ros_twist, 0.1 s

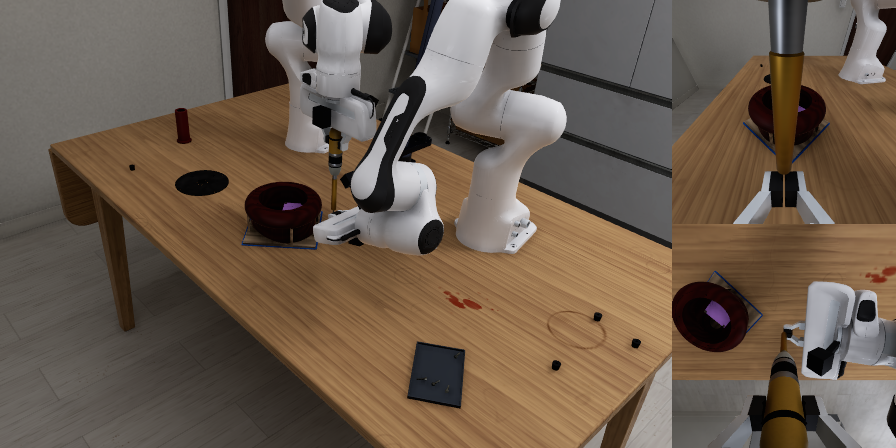R 437 202 317, 1 0 -100, 0 100 0, 30. L 438 215 138, 0 -96 -29, -100 0 0, 2. Camera 1236 1090 859, -57 -63 -53, -75 66 3

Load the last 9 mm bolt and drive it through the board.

right_twist: {linear: {x: -0.007, y: -0.002, z: -0.005}, angular: {x: 0.00, y: 0.00, z: 0.00}}
right_gripper: {position: 0.000}
left_twist: {linear: {x: 0.000, y: 0.000, z: 0.000}, angular: {x: 0.00, y: 0.00, z: 0.00}}
left_gripper: {position: 0.000}
